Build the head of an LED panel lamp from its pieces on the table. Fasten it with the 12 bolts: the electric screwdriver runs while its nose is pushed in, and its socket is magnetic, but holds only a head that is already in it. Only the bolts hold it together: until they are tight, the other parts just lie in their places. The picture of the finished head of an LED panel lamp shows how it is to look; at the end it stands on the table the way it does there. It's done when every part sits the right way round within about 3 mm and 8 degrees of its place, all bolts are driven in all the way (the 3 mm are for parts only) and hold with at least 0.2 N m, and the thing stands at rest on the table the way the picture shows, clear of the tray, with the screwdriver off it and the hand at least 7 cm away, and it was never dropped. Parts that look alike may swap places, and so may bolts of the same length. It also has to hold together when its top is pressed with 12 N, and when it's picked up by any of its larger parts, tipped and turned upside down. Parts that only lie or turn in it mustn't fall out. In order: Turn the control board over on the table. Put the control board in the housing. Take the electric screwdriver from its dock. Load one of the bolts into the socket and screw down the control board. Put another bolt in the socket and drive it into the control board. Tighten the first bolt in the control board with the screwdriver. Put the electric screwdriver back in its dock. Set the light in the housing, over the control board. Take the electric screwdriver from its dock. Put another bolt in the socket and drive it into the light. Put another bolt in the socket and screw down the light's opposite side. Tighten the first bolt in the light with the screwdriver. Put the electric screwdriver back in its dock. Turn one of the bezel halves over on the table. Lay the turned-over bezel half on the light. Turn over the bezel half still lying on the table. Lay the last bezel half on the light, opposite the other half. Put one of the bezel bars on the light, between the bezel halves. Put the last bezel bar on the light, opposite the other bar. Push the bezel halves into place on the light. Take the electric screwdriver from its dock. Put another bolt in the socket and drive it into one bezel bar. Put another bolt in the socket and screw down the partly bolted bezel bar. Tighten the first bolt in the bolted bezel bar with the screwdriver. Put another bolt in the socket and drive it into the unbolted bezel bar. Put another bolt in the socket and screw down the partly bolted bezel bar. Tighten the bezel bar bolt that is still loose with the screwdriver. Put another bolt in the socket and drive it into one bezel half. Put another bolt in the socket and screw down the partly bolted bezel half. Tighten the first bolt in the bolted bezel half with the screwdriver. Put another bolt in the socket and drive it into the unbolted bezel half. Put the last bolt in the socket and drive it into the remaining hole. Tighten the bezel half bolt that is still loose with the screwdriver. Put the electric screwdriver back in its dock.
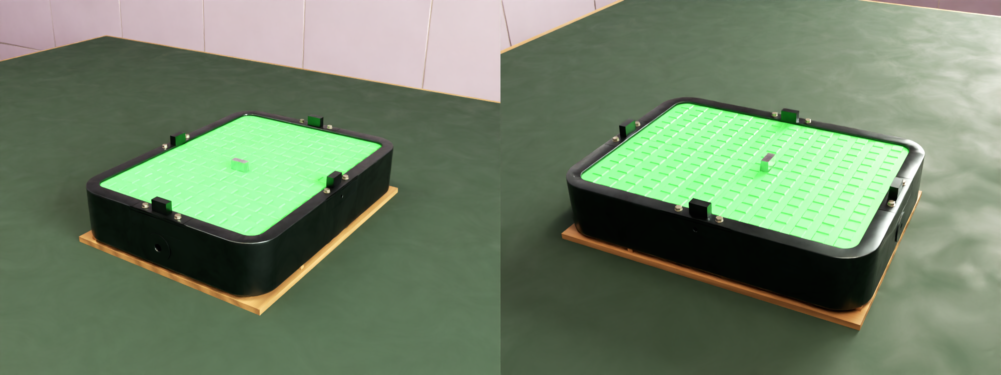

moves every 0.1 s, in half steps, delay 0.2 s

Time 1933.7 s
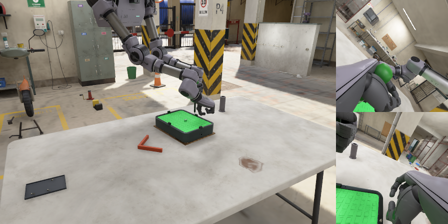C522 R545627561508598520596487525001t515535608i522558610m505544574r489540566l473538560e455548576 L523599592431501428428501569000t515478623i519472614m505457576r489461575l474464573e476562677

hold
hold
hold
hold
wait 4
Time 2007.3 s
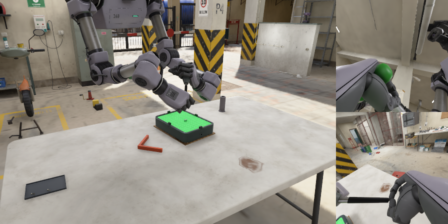C522 R512585482530569566583516446000t515540608i521550609m505544565r488542558l473539553e421561521 L499553516403478493478579557000t515479623i519472614m505457576r489461574l474464572e494554588

R501502496t500501500
R501502496498500501500i500498499m500500502
R499502496r500499501l500500501
R501502496
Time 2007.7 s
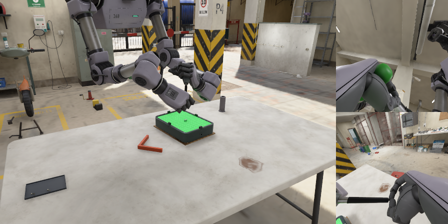C522 R512585482530570565582516445000t515540608i521551610m505544566r488542559l473539553e421561521 L499553516403477493477579557000t515479623i519472614m505457576r489461574l474464572e494554588

Ri500499499m500500501r500499501l500499501
Rt501502499i500498499r500500501
R500500500m500500501
Rr500500501l500500501
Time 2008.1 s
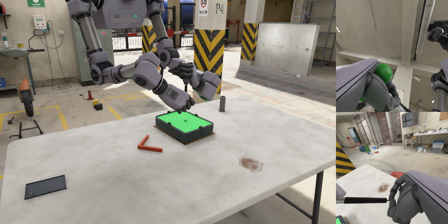C522 R512585481530571564582516445000t515541608i521550609m505544568r489541560l473539555e421561521 L499552516403478493478579557000t515479623i519472614m505457576r489461574l474464572e494554589

hold
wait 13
R500502500498502500500t501500500i500499500m500500501
Rt500498500i500503500m500500503r500500502l500500502 Li499515487
R500500502t500495500i500507500m500500505r500499504l500499503
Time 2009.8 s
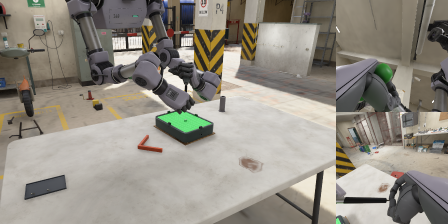C522 R512585481530571564582516445000t515541608i521550609m505544569r489541561l473538556e421561521 L499553516403478493478579557000t515479623i519472614m505457576r489461574l474464572e494554589

Rt500494501i501508501r500499504l500499503
Rm500500503 Li499515487
Rt500498500l500500501
R500502498r500500501
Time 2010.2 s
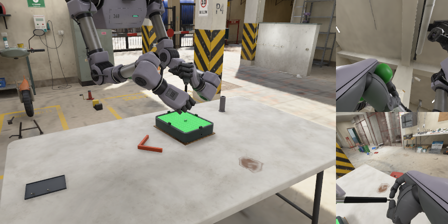C522 R512585481530571563582515444000t515536608i522557609m505544573r489540565l473537559e421561522 L499553516403478493478579557000t515478623i519472615m505457576r489461574l474464572e494554588

R499504494
R501508488 L500500500500500498500
R502514484498498500500 L502504500502500499500
R506520485494494499500 L506512499508498500500
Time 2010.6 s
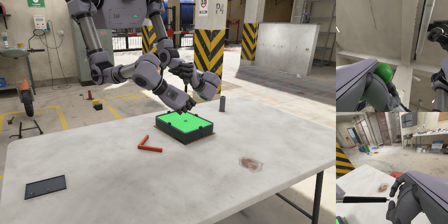C522 R512586480530571563582515444001t515535608i522558610m505544574r489540566l473538559e421561520 L499553516403478493478579557000t515478623i519472615m505457576r489461574l474464572e494554589

R509530488490490498500 L508522500515494499500
R516538494484484496500 L510530500522492501500
R525544500479478495500 L512540501529488501500
R529546507475476494500 L514546501533488502500
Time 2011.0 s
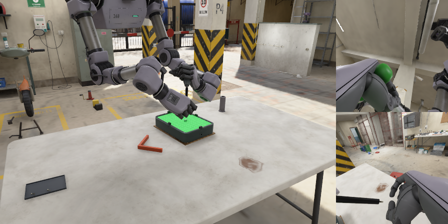C522 R513591477528574561585511448001t515535608i522558610m505544574r489540566l473538559e423560518 L500556515403478489476574563000t515478623i519472615m505457576r489461574l474464572e494555591

R527544509475476492500 L516548502533488502500
R526546511473474491500 L516550500534486502500
R527544509473474493500 L517548498534486502500
R527546509473476493500 L517546498534486502500
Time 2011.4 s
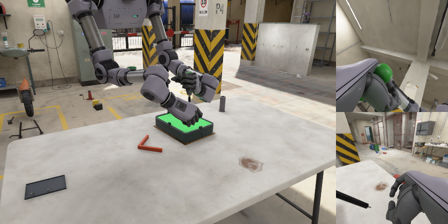C522 R519602478521583552593499464001t515535608i522558610m505544574r489540566l473538559e429558518 L503566515405480475468557576000t515478623i519472614m505457576r489461574l474464572e492558598

R529546507473474493500 L516546500534486502500
R527546509473474493500 L516544500534486502500
R527546507473474491500 L516544500534488502500
R527548509473474491500 L516546500536488503500
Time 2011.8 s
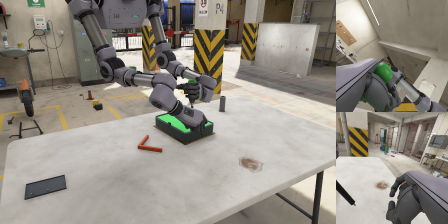C522 R524612479517591539598489483001t515535608i522558610m505544574r489540566l473538559e436555517 L507577514409486462459535584000t515478623i519472614m505457576r489461574l474464572e489561604

R528546511473476493500 L516546500534486502500
R524540510475478494500 L514542501531488501500
R520538509477478494500 L512536501529490501500
R515528506483482496500 L509526498521492499500
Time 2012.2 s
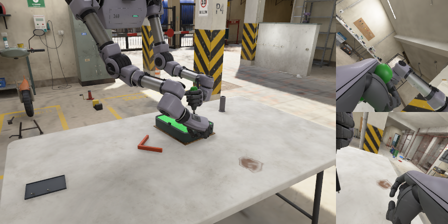C522 R530622481516596523598483504001t515535608i522558610m505544574r489540566l473538559e443550514 L511587514413494451451513586000t515478623i519472614m505457576r489461574l474464572e485562608

R507514504 L505512497511496498500
hold
hold
R500498498 L500498500
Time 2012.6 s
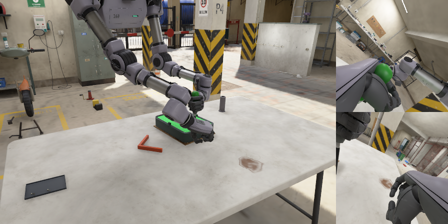C522 R533627482516598515597482516001t515535608i522558610m505544574r489540566l473538559e447547512 L512592514415500447447502585000t515478623i519472614m505457576r489461574l474464572e484563609

hold
hold
hold
hold
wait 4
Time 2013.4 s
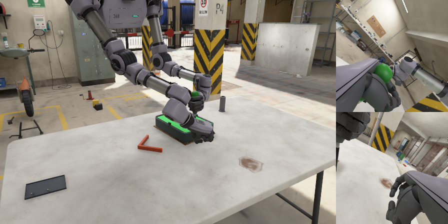C522 R533627481516598515597482516001t515535608i522558610m505544574r489540566l473538559e447547512 L512592514415500447447502585000t515478623i519472614m505457576r489461574l474464572e484563609

hold
B498504500
B493513500
B487524500
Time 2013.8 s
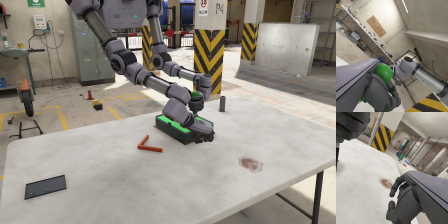C522 R533627481516598515597482516001t515535608i522558610m505544574r489540566l473538559e447547513 L512592514415500447447502585000t515478623i519472614m505457576r489461574l474464572e484563609

B482534499
B477543499
B473550499
B470555499
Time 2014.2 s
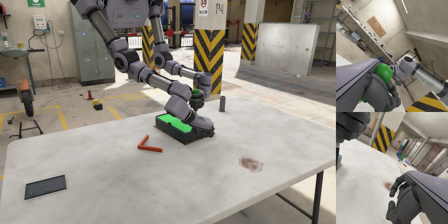C522 R535627496516598515597482516001t515535608i522558610m505544574r489540566l473538559e449547528 L515592528415500447447502585000t515478623i519472614m505457576r489461574l474464572e487563624

B469558499
B469558499
B470557499
B471555498
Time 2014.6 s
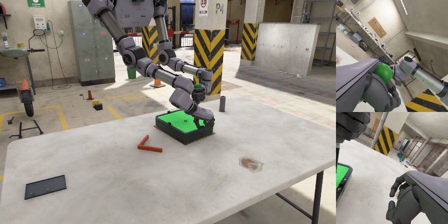C522 R540627523516597515597482515001t515535608i522558610m505544574r489540566l473538559e454547555 L520592555415500448448502585000t515478623i519472614m505457576r489461574l474464572e492563650

B473549499
B477542499
B482534499
B487525499
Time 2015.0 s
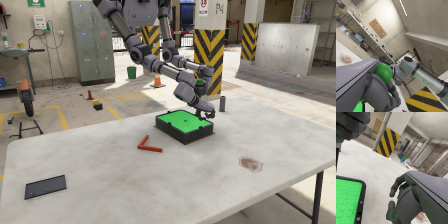C522 R544627547516597515597482515001t515535608i522558610m505544574r489540566l473538559e458547578 L524592579415500448448502585000t515479623i519472614m505457576r489461574l474464572e496563674

B492514500
hold
hold
hold
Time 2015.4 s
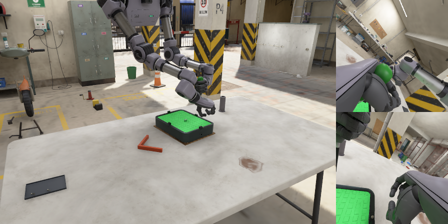C522 R546627555516598515597482515001t515535608i522558610m505544574r489540566l473538559e460547586 L526592587415500448448502585000t515479623i519472614m505457576r489461574l474464572e498563682

hold
hold
hold
hold
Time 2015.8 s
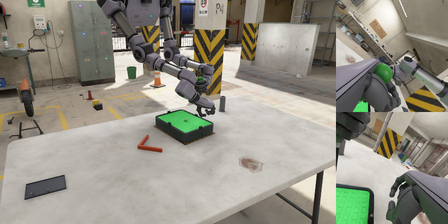C522 R546627554516598515597482515001t515535608i522558610m505544574r489540566l473538559e460547586 L526592586415500448448502585000t515479623i519472614m505457576r489461574l474464572e498563682

hold
hold
hold
hold
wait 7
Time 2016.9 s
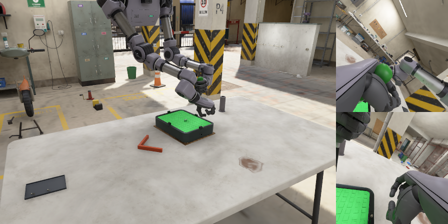C522 R546627554516598515597482515001t515535608i522558610m505544574r489540566l473538559e460547586 L526592586415500448448502585000t515479623i519472614m505457576r489461574l474464572e498563682

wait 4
Li499515487
hold
hold
Li499515487
hold
hold
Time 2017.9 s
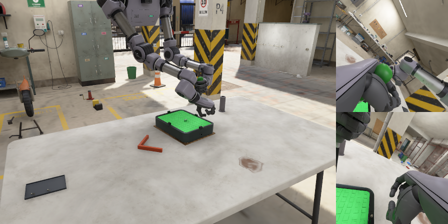C522 R546627554516598515597482515001t515535608i522558610m505544574r489540566l473538559e460547586 L526592586415500448448502585000t515478623i519472615m505457576r489461574l474464572e498563682

hold
hold
hold
hold
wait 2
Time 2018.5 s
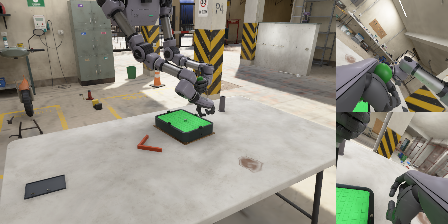C522 R546627554516598515597482515001t515535608i522558610m505544574r489540566l473538559e460547586 L526592586415500448448502585000t515478623i519472615m505457576r489461574l474464572e498563682

hold
hold
hold
hold
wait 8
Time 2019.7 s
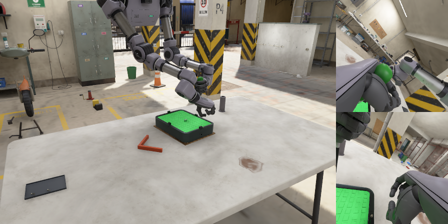C522 R546627554516598515597482515001t515535608i522558610m505544574r489540566l473538559e460547586 L526592586415500448448502585000t515478623i519472614m505457576r489461574l474464572e498563682

hold
hold
hold
hold
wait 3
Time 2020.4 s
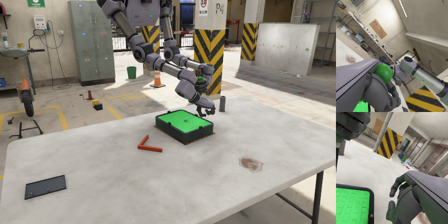C522 R546627554516598515597482515001t515535608i522558610m505544574r489540566l473538559e460547586 L526592586415500448448502585000t515478623i519472614m505457576r489461574l474464572e498563682

hold
hold
hold
hold
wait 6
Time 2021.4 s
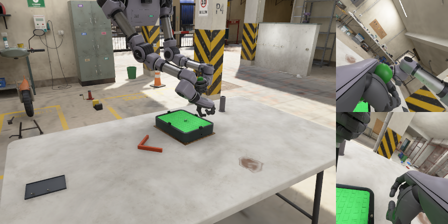C522 R546627554516598515597482515001t515535608i522558610m505544574r489540566l473538559e460547586 L526592586415500448448502585000t515478623i519472614m505457576r489461574l474464572e498563682

hold
hold
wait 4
L500500500
L500506500
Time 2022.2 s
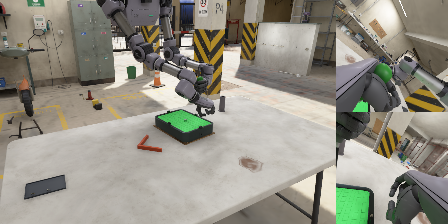C522 R546627554516598515597482515001t515535608i522558610m505544574r489540566l473538559e460547586 L526592586415500448448502585000t515478623i519472614m505457576r489461574l474464572e498563682

L501512502
L501518502
L501522502502498499500
L501522502
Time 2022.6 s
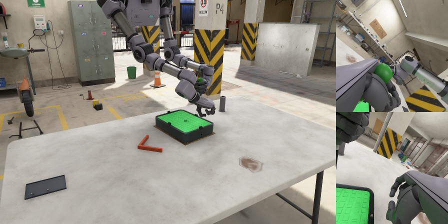C522 R546627554516598515597482515001t515535608i522558610m505544574r489540566l473538559e460547586 L526594587415500448448502585000t515479623i519472614m505457576r489461574l474464572e499562681

L501520502
L502514500
L500506500
L500502500
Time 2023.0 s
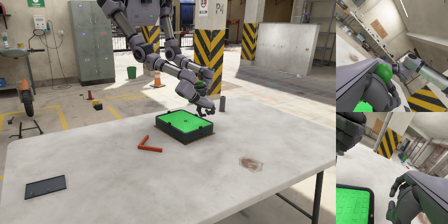C522 R546627554516598515597482515001t515535608i522558610m505544574r489540566l473538559e460547586 L526598587415500447447501585000t515479623i519472614m505457576r489461574l474464572e501562681

hold
hold
hold
hold
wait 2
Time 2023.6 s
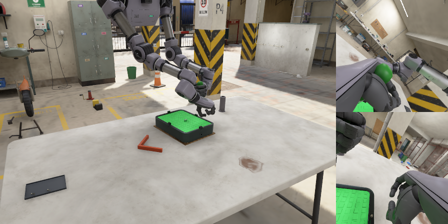C522 R546627554516598515597482515001t515535608i522558610m505544574r489540566l473538559e460547586 L526599587415500447447501585000t515479623i519472614m505457576r489461574l474464572e501562680

hold
hold
hold
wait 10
Li499515487
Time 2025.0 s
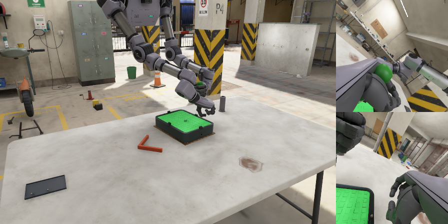C522 R546627554516598515597482515001t515535608i522558610m505544574r489540566l473538559e460547586 L526599587415500447447501585000t515479623i519472614m505457576r489461574l474464572e501562680

hold
hold
Li499515487
hold
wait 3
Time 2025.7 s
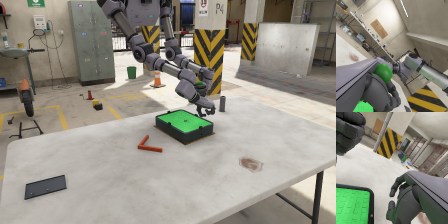C522 R546627554516598515597482515001t515535608i522558610m505544574r489540566l473538559e460547586 L526599587415500447447501585000t515478623i519472615m505457576r489461574l474464572e501562680

hold
hold
hold
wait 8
B501500498
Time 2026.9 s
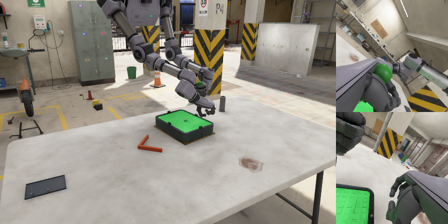C522 R546627554516598515597482515001t515535608i522558610m505544574r489540566l473538559e460547586 L526599587415500447447501585000t515478623i519472614m505457576r489461574l474464572e501562680

hold
hold
hold
hold
hold
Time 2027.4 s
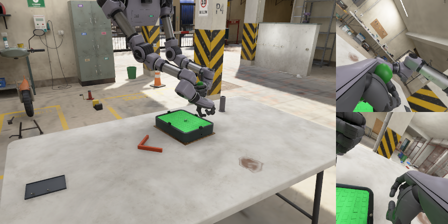C522 R545627554516597515597482514001t515535608i522558610m505544574r489540566l473538559e460547586 L526599587415500448448501585000t515478623i519472614m505457576r489461574l474464572e501562680

hold
hold
hold
hold
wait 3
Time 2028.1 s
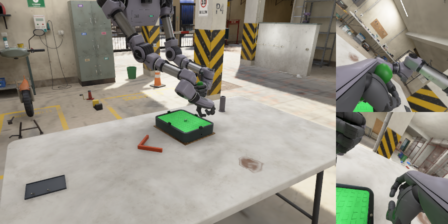C522 R545627554516598515597482514001t515535608i522558610m505544574r489540566l473538559e460547586 L526599587415500448448501585000t515478623i519472614m505457576r489461574l474464572e501562680

hold
hold
hold
hold
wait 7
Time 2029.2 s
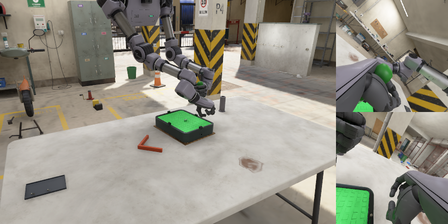C522 R545627554516598515597482514001t515535608i522558610m505544574r489540566l473538559e460547586 L526599587415500448448501585000t515478623i519472614m505457576r489461574l474464572e501562680

hold
hold
hold
hold
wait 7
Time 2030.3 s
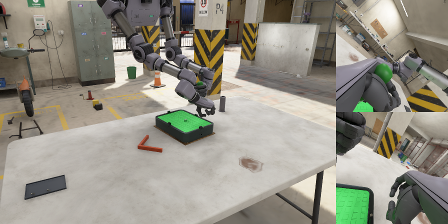C522 R545627554516598515597482514001t515535608i522558610m505544574r489540566l473538559e460547586 L526599587415500448448501585000t515479623i519472614m505457576r489461574l474464572e501562680

hold
hold
hold
hold
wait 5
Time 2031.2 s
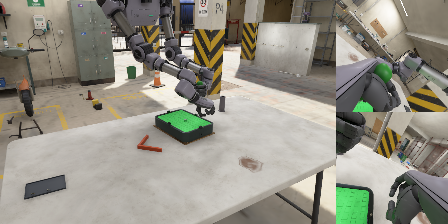C522 R545627554516598515597482514001t515535608i522558610m505544574r489540566l473538559e460547586 L526599587415500448448501585000t515479623i519472614m505457576r489461574l474464572e501562680

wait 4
R500504500 L500504500
R500510500e500510500 L500508500e500510500
R500512498e500516502 L500510500
R500510500 L500510500
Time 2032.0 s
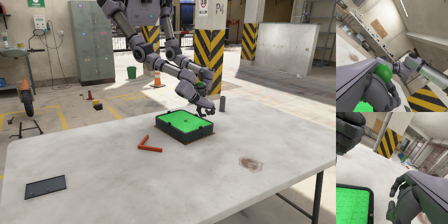C522 R545627554516598515597482515001t515535608i522558610m505544574r489540566l473538559e460547585 L526599587415500448448501585000t515479623i519472614m505457576r489461574l474464572e501562680

hold
Li499515487
hold
hold
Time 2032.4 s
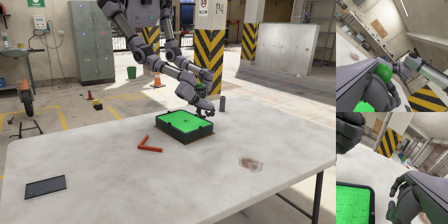C522 R546629553516598515597482514001t515535608i522558610m505544574r489540566l473538559e460549585 L526601587415500448448501585000t515479623i519472614m505457576r489461574l474464572e501564680

Li499515487
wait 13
R500502500
R500504500e500508502 L502502500e500506500
R500506500 L502506500
R500506500e500510502 L500506500e500510500
hold
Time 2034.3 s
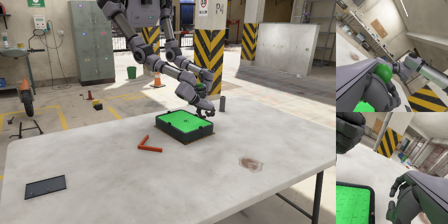C522 R545630553516598515597482514001t515535608i522558610m505544574r489540566l473538559e460550586 L526601587415500448448501585000t515478623i519472614m505457576r489461574l474464572e501565680

R500502500
hold
hold
hold
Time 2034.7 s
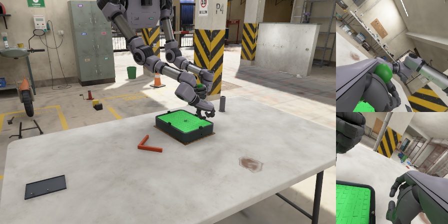C522 R545630554516598515597482514001t515535608i522558610m505544574r489540566l473538559e460550586 L526602587415500448448501585000t515478623i519472614m505457576r489461574l474464572e501565680

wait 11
R500502500 L502504500
R500508500e500510500 L502508500e502508499
R500510500 L500510500
hold
hold
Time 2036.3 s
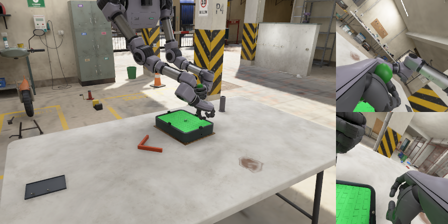C522 R545631553516598515597482514001t515535608i522558610m505544574r489540566l473538559e460551586 L526603587415501448448501585000t515478623i519472614m505457576r489461574l474464572e500566680

L501504502
R500500500
hold
hold
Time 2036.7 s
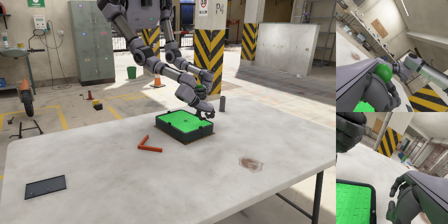C522 R545632554516598515597482514001t515535608i522558610m505544574r489540566l473538559e460551585 L526603586415501447447501585000t515478623i519472614m505457576r489461574l474464572e500566680

hold
hold
hold
hold
